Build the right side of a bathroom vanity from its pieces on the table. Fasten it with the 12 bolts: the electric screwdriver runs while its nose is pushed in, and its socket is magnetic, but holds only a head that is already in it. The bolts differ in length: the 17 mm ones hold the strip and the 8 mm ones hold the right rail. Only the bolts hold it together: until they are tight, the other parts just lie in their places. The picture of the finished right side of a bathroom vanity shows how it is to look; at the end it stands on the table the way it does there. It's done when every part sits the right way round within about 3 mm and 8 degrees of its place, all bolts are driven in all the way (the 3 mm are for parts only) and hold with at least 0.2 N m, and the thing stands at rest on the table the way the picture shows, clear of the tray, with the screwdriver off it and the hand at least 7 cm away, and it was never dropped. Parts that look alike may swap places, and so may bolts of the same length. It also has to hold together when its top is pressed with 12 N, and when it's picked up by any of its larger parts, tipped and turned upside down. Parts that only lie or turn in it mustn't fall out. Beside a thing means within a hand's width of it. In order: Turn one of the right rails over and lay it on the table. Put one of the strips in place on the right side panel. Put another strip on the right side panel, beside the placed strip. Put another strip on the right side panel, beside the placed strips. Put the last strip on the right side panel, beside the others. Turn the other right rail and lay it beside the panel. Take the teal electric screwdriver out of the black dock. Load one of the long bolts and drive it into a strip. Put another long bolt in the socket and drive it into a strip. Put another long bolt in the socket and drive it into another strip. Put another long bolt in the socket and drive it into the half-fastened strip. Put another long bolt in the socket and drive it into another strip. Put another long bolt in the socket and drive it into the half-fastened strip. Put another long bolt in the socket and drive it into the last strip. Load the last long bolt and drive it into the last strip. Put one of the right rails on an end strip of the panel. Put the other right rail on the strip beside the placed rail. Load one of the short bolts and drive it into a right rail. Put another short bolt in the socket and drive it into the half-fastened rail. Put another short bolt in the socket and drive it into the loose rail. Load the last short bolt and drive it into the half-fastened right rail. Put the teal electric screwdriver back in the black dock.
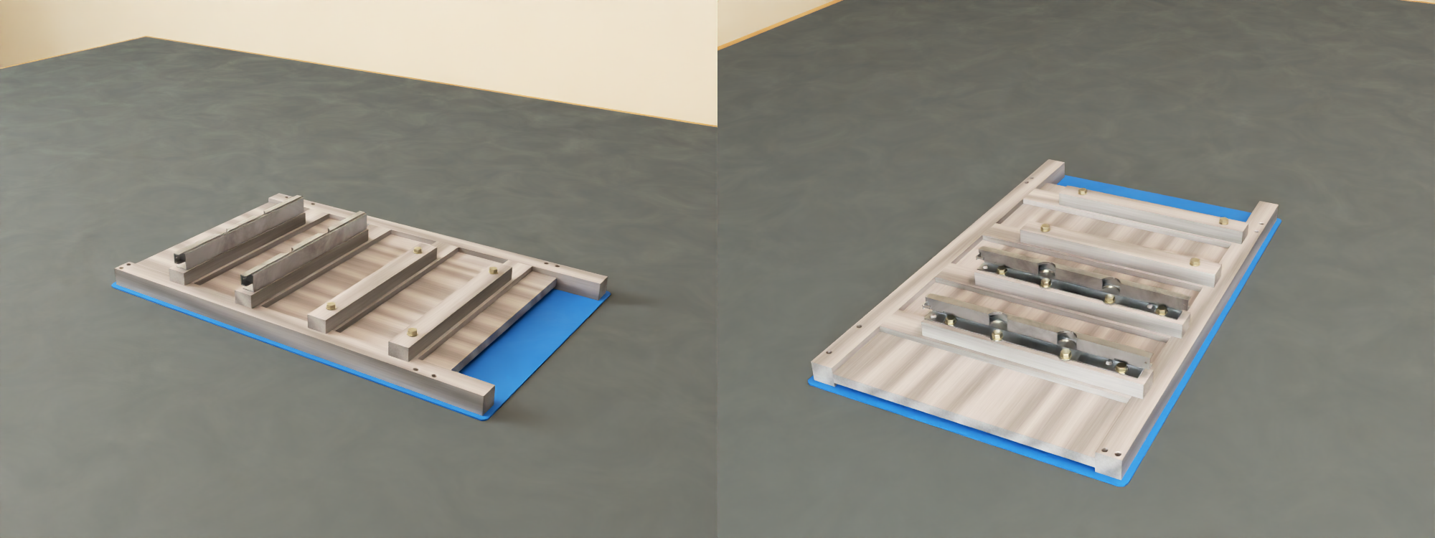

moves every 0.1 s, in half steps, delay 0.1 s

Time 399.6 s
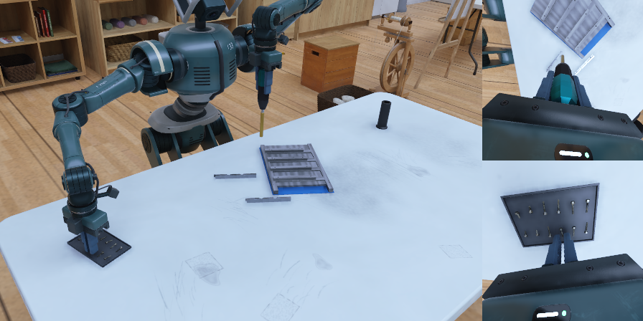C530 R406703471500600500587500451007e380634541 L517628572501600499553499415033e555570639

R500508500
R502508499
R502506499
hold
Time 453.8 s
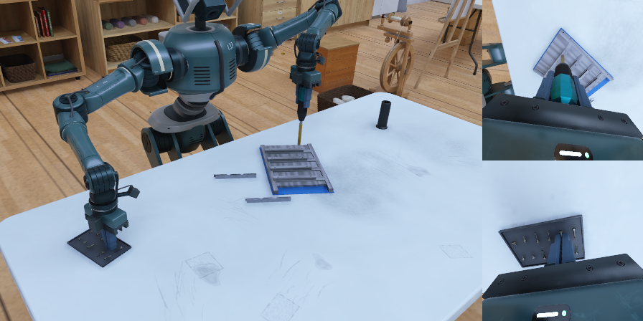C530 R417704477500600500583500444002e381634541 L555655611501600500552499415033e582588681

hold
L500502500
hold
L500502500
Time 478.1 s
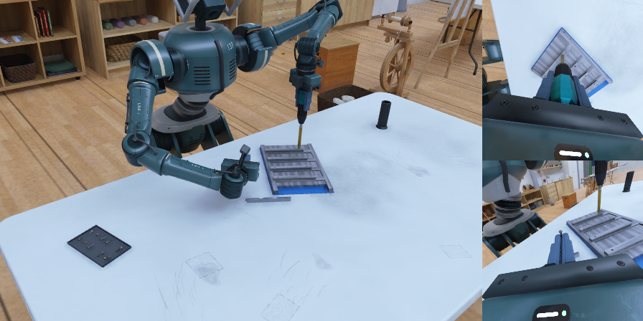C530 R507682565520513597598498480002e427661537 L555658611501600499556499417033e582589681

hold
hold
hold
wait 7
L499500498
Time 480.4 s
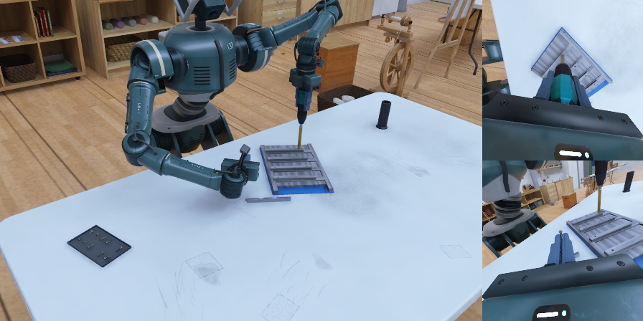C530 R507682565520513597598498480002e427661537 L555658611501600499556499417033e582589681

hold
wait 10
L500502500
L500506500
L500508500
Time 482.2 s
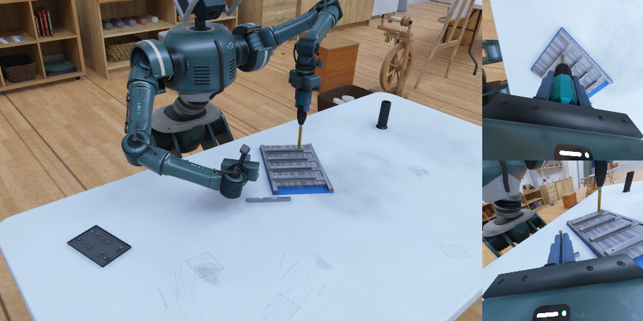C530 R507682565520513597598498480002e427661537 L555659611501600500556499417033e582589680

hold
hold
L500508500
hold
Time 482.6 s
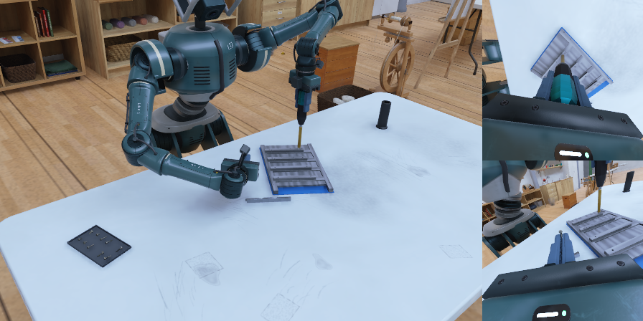C530 R507682565520513597598498480002e427661537 L555659611501600500556499417033e582589680

hold
hold
hold
hold
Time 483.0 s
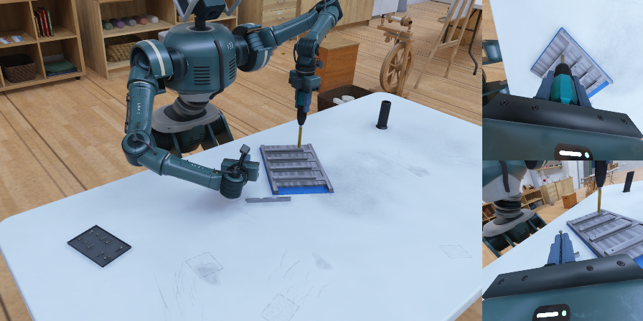C530 R507682565520513597598498480002e427661537 L555659611501600500556499417033e582589680

hold
hold
L500508500
hold
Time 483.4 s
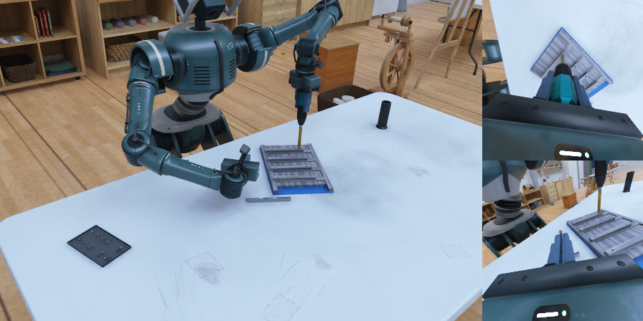C530 R507682565520513597598498480002e427661537 L555659611501600500556499417033e582589680

hold
hold
hold
hold
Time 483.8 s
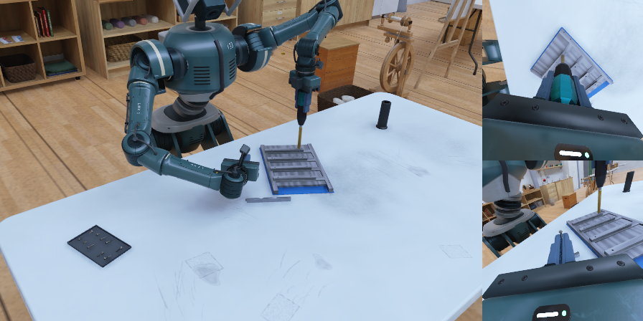C530 R507682565520513597598498480002e427661537 L555659611501600500556499417033e583589680

hold
hold
hold
L500508500
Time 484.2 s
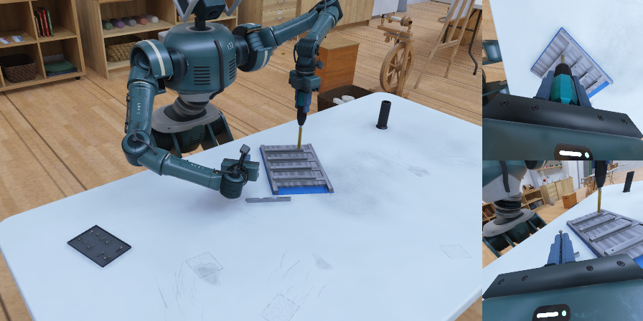C530 R507682565520513597598498480002e427661537 L555659611501600500556499417033e583589680

hold
hold
hold
hold
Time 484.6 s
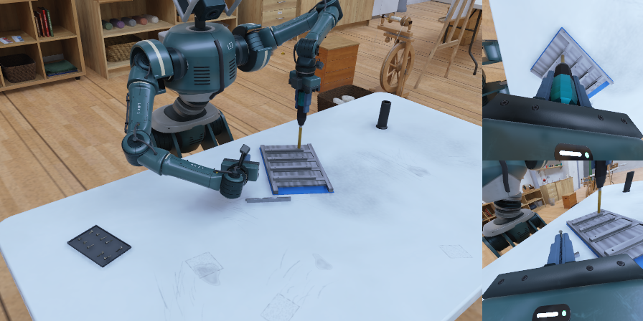C530 R507682565520513597598498480002e427661537 L555659611501600500556499417033e583589680

hold
hold
L500508500
hold
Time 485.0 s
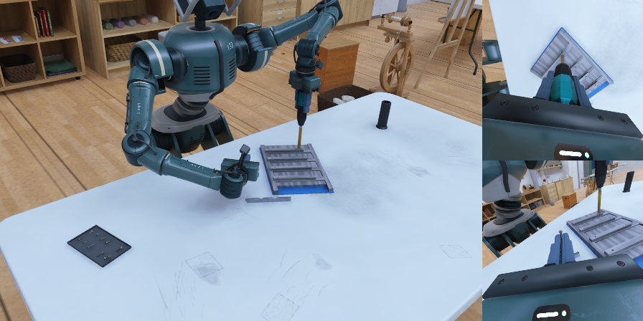C530 R507682565520513597598498480002e427661537 L555659611501600500556499417033e583589680

hold
hold
L500508500
hold
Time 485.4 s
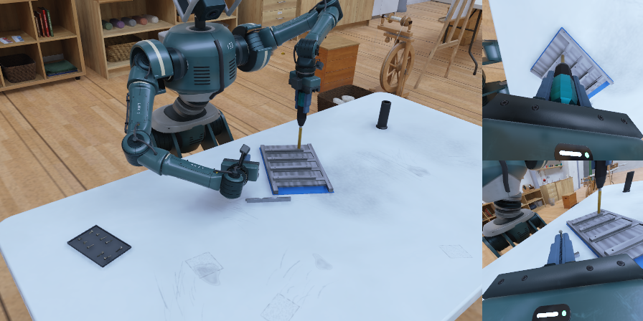C530 R507682565520513597598498480002e427661537 L555660611501600500556499417033e583589680

hold
hold
hold
L500508500
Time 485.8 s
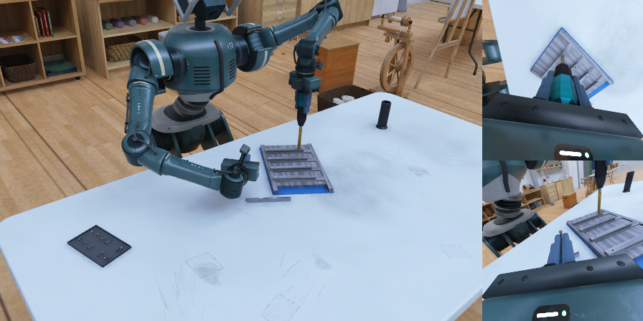C530 R507682565520513597598498480002e427661537 L555660611501600500556499417033e583590680

hold
hold
hold
hold
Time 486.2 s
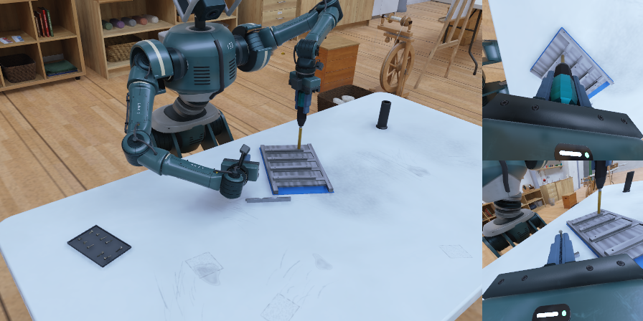C530 R507682565520513597598498480002e427661537 L555660611501600500556499417033e583590680

hold
hold
hold
hold
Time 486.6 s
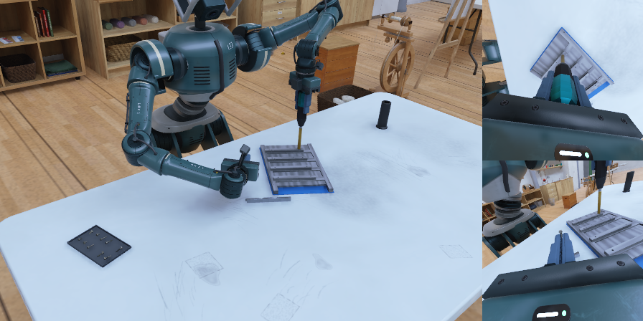C530 R507682565520513597598498480002e427661537 L555660611501600500556499417033e583590680

hold
hold
L500504500500504500500
L500500500500506500500e496496500
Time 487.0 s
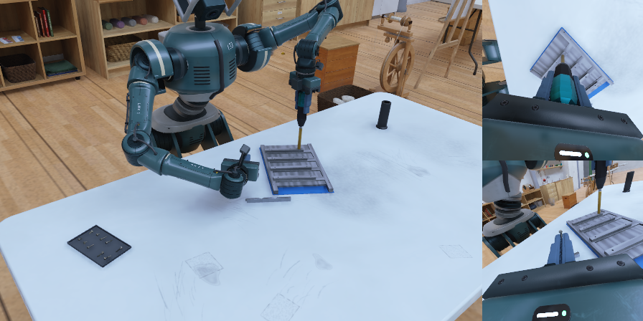C530 R507682565520513597598498480002e427661537 L555660611501600500556499417033e583590680

L500498500501508502500
L498498501
L498498501
hold
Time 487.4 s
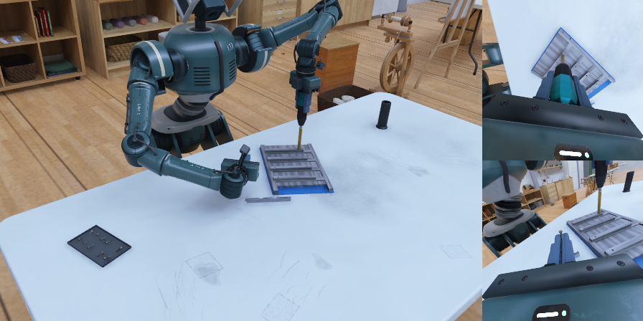C530 R507682565520513597598498480002e427661537 L555659611501600500553499415033e582589680

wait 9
L498496501
hold
L498492501
L500490500
L500486500
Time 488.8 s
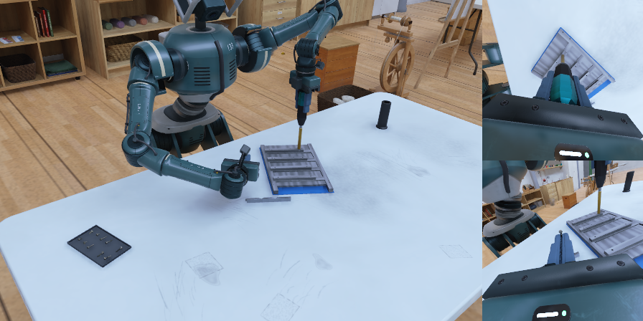C530 R507682565520513597598499480002e427661537 L555659611501600500552499415033e582589681

L498488501
hold
L500498500
L500498500499500498500
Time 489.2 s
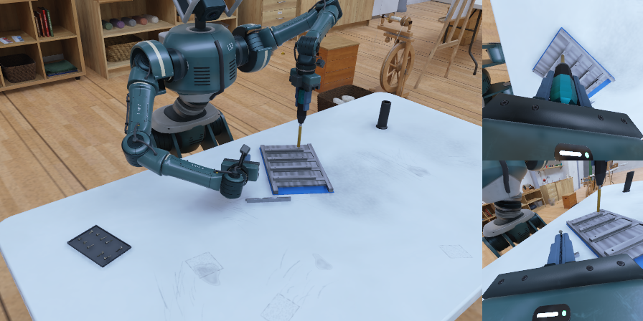C530 R507682565520513597598498480002e427661537 L555657611500600500553500415033e582589681

hold
L500498500
hold
hold
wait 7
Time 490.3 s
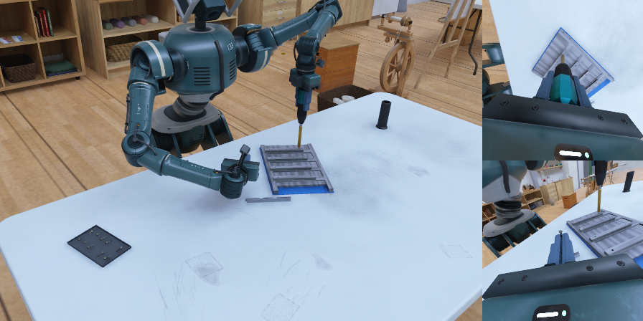C530 R507682565520513597598498480002e427661537 L555658611501600500553499415033e582589681

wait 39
L500492500
L500482500
L496472498
L490464492
L478460478
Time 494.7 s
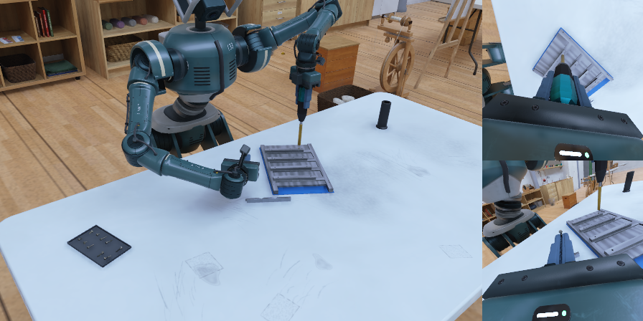C530 R507682565520513597598498480002e427661537 L555655611501600500553499415033e581588681

L460460457e479462450
L442462442
L429462433
L426464432e459460417
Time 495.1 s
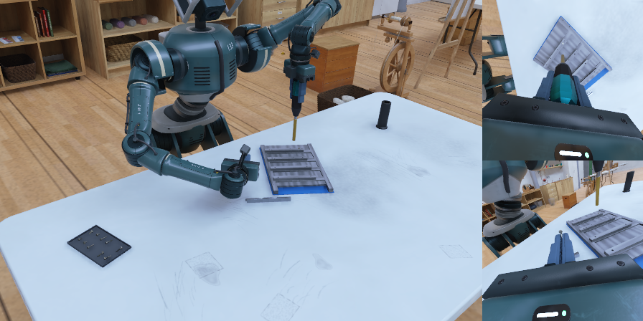C530 R507682565520513597598498480002e427661537 L547647603501600500553499415033e577581671

L428466431
L428468431
L427472430e446478423
L429474428
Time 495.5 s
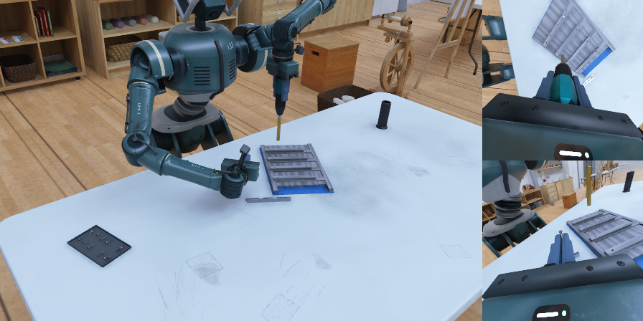C530 R507682565520513597598499480002e427661537 L529639586501600500553499415033e565573649

L429474428
L431476432
L439482438e442498442
L455490452
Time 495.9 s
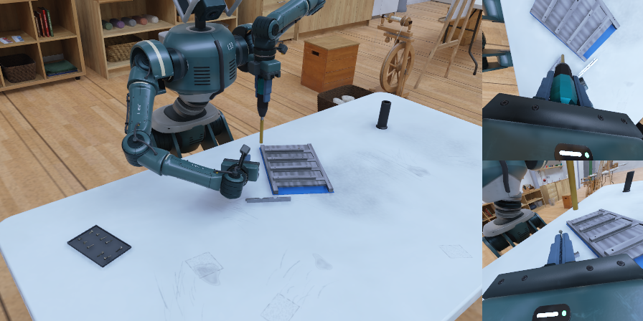C530 R507682565520513597598498480002e427661537 L516635573501600500553500415033e556572637

L471498468
L485506483
L494512494
L499512498
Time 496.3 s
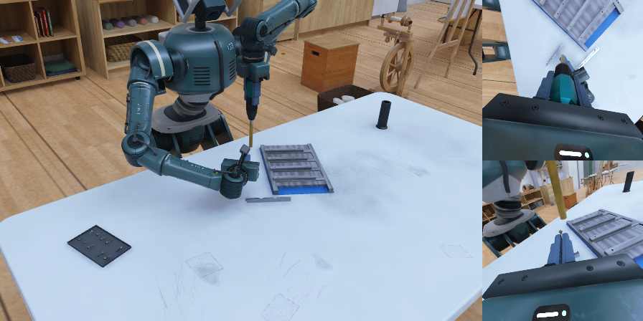C530 R507682565520513597598498480002e427661537 L508634565501600500552499415033e548573630

L500506500
hold
hold
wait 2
L500498500
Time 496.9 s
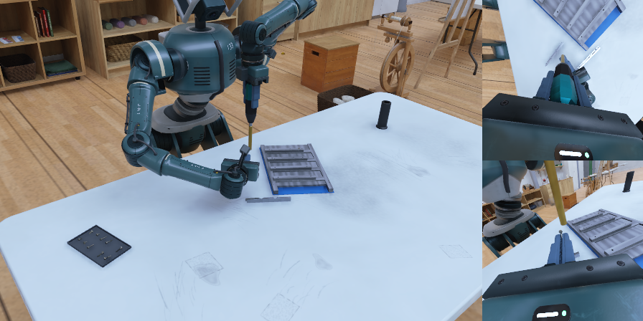C530 R507682565520513597598498480002e427661537 L508636565501600499553499415033e548573629

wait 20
L497500499
L492500495
L489502493
L488502496
L492504498
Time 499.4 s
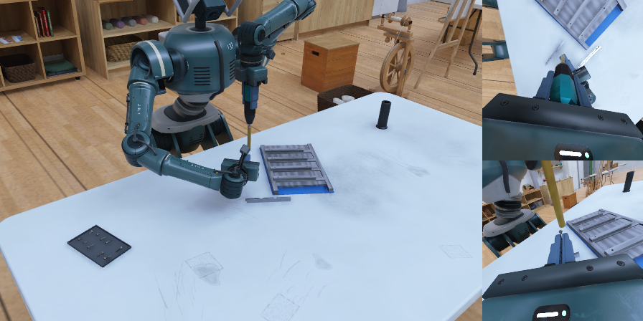C530 R507682565520513597598498480002e427661537 L507637564501600500552499415033e547574628

L496504498
L499504498
L500502500
L499502503500510500500
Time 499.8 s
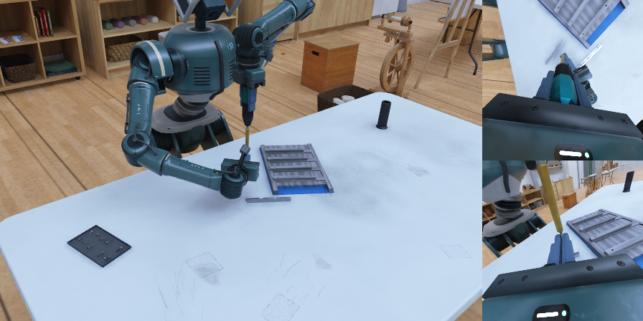C530 R507682565520513597598498480002e427661537 L506638564501600500552499415033e547574627

R500498500 L500500504498526501500
L502498503500536500500
L502496499500540500500e507506496
L501498497502540499500
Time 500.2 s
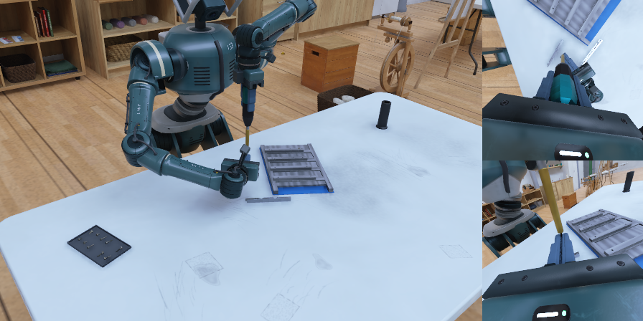C530 R507682565520513597598498480001e427661537 L506639564501600499535499406033e549576627

L498498497500538500500
L495498499500538500500
L494498501500538500500
L496496505498538501500
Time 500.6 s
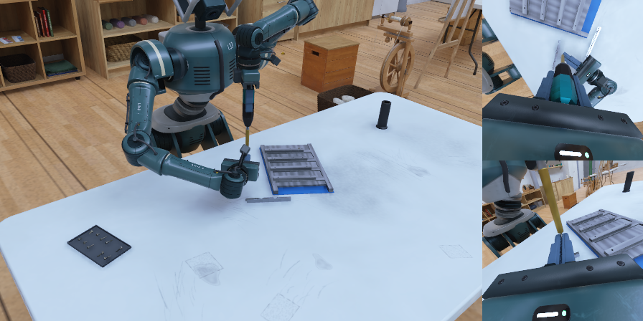C530 R507682565520513597598499480002e427661537 L505639564501600500507500400033e550578625

L500496507499538503500
L503498505499538503500
L503498501501538502500e506508499
L502498499503538501500
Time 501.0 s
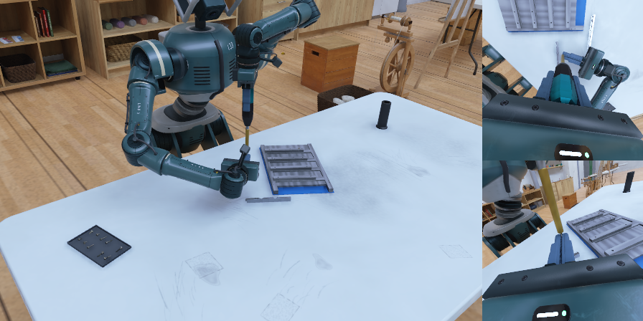C530 R507682565520513597598498480001e427661537 L505639565501600498482499402033e552580625

L499498498503538501500
L500498500500538500500
L498496501500538500500
L498496501501540502500
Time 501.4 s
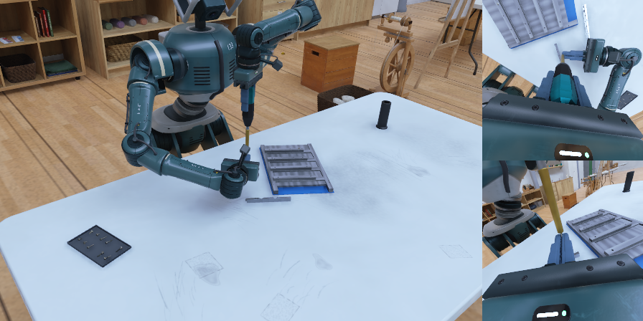C530 R507682565520513597598498480001e427661537 L505639565501600499455500411033e553582624

L499496503501540502500
L499498503501538502500
L499496503501538502500e504504500
L500496500501538502500
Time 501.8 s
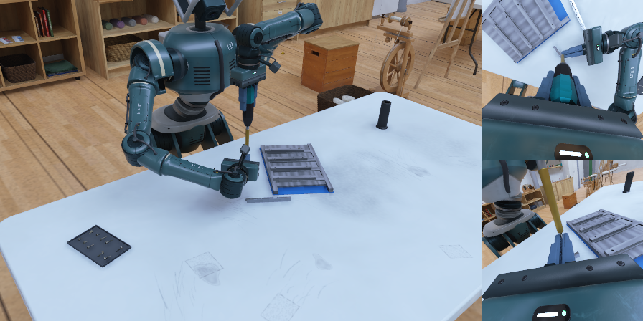C530 R507682565520513597598498480002e427661537 L505639566501600499431500427033e554584624

L498498501501538502500
L501498502501538502500
L501498502501538502500
L500498500501538502500
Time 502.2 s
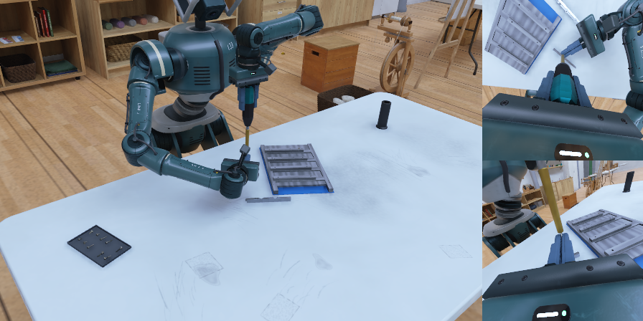C530 R507682565520513597598498480002e427661537 L506639566501600499413500450033e555586623

L498500501500538500500
L498500501500524500500
L498498501501504502500
L500496500501494502500
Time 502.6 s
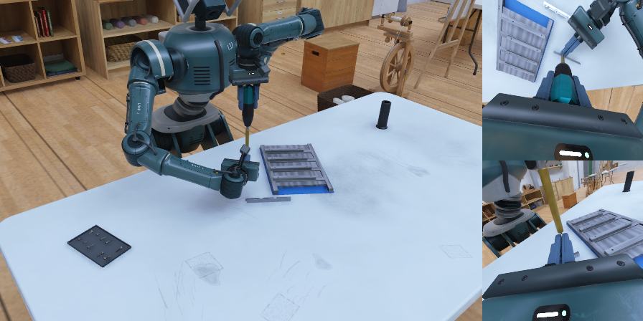C530 R507682565520513597598499480001e427661537 L506639567501600499404501473033e556588622

hold
L498496501
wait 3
L500496500
hold
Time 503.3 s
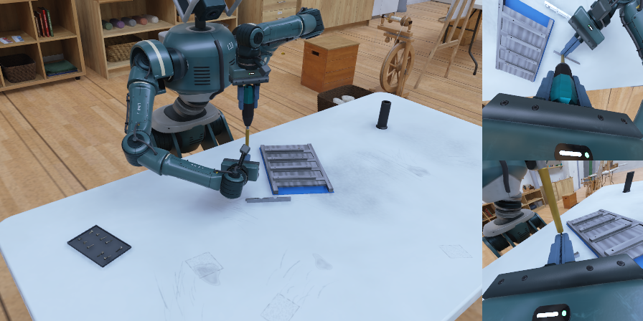C530 R507682565520513597598498480001e427661537 L506639567501600499405501470033e556588622

hold
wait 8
L500496500
L500494500
hold
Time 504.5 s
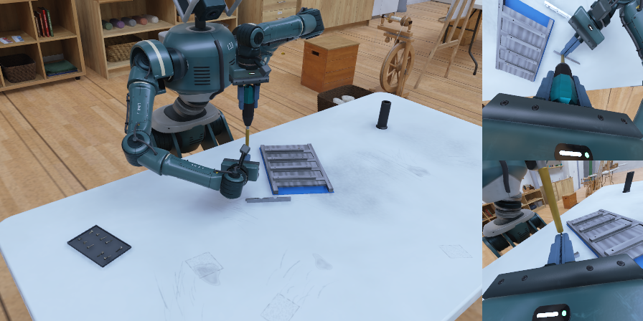C530 R507682565520513597598498480001e427661537 L506638566501600500405500470033e556588622

hold
L498496501
hold
hold
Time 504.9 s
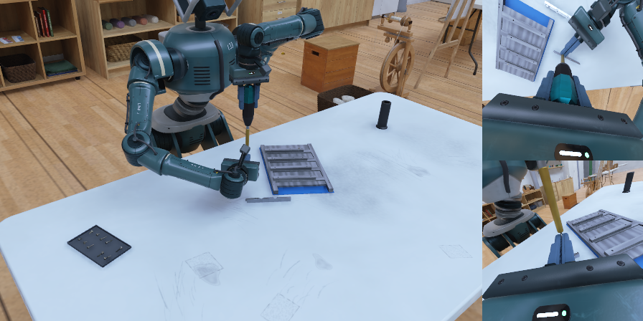C530 R507682565520513597598498480001e427661537 L506638566501600500405500470033e556588622

hold
hold
hold
hold
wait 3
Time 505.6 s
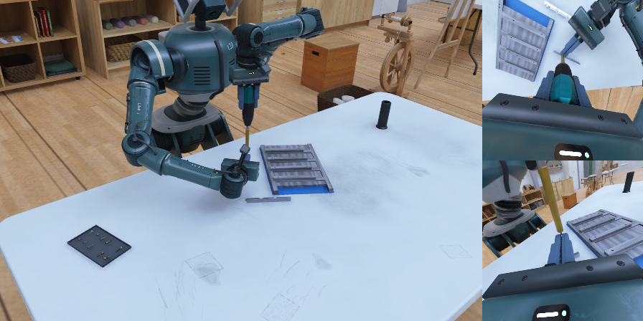C530 R507682565520513597598498480001e427661537 L506638566501600500405501470033e556588622

hold
hold
hold
hold
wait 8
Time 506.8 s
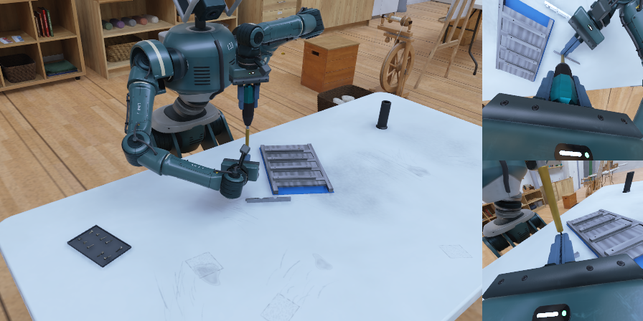C530 R507682565520513597598498480001e427661537 L506638566501600500405501470033e556588622

hold
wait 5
R500502500500500500515
R500502500500500500508
hold
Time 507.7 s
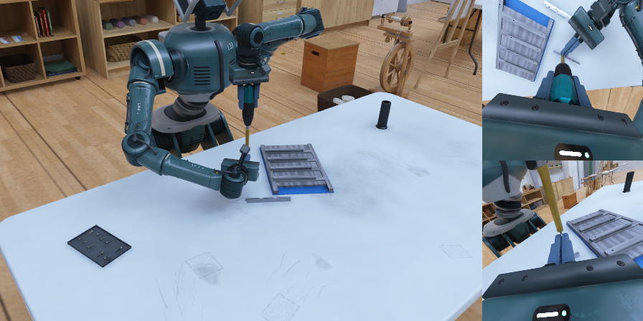C530 R507682565520513597598498480002e427661537 L506638566501600500405501470033e556588622

hold
R499498498
R497498488
R492496475
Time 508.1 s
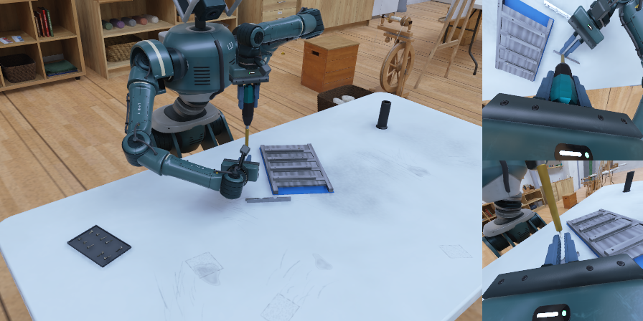C530 R507682565520513597598499480009e427661537 L506638566500600500405500470033e556588622

R483496461495500503500 L500494500
R467496450488500507500 L503494505
R445498440479502512500 L509496518
R426500432473504517500 L519504540e529492532
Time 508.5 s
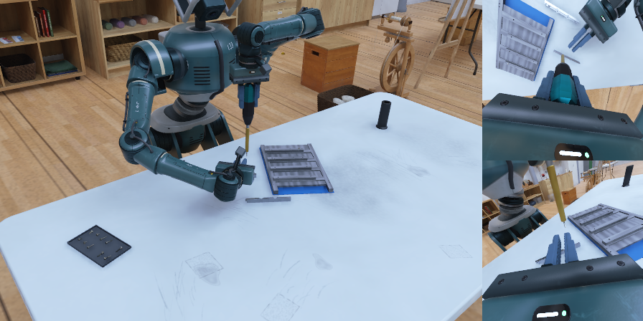C530 R502682556520519596598501479009e426658536 L506638567500600500405500470033e556588623

R419500427469504519500 L532510565
R417502424467504520500 L541516583
R417500424466504521500e447448490 L543520591
R417500424465504519500 L542520589
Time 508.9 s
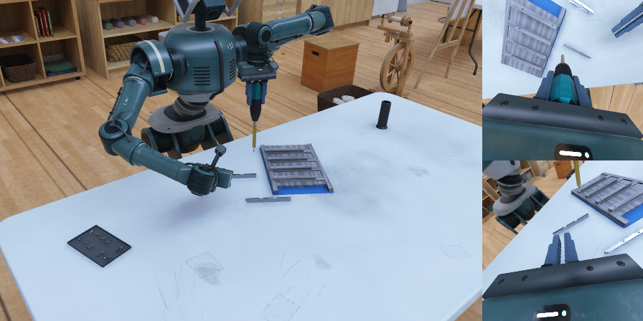C530 R485682540519543588596509475009e413650533 L513641582500600499405500470033e566587632

R417502421466506518500 L542520589
R416504420466508518500 L542520589e547512582
R416506420466508518500 L540520586
R416508420465508516500 L533518574
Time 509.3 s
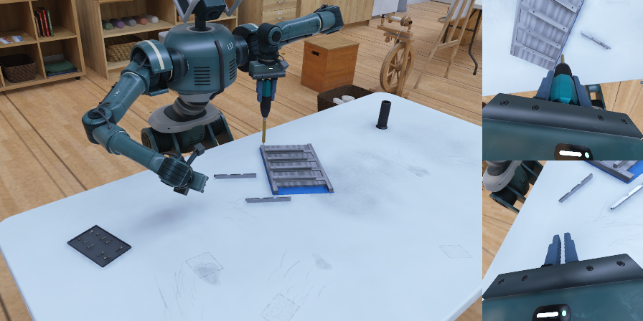C530 R467682523516566573593515467009e403640532 L522646600500600499405500470033e577590649

R416512420465508516500 L525518553
R415516418465510516500 L515520533
R415518418465510516500 L507520515
R417516417464510514500 L503518505
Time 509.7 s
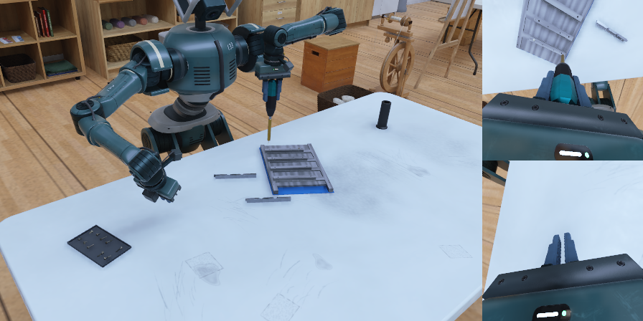C530 R446685503511586550588516455009e394635534 L527651611500600499405500470033e583595661

R417516417463510513500 L501516502e500502500
R414516416463512513500 L500512500
R415516418465512512500 L499504498
R417518421464512510500 L500500500
